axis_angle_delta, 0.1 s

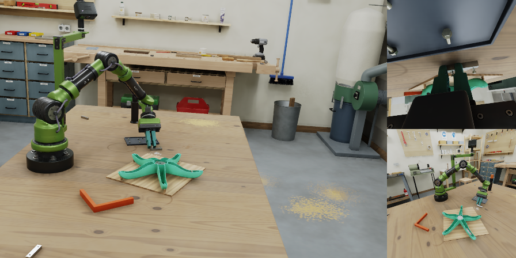R 358 245 20, 22 -67 -71, 95 31 0, 12. Camera 527 -1404 626, 1 95 -30, 100 2 7

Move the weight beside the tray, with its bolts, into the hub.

position: 0.0 0.0 0.3
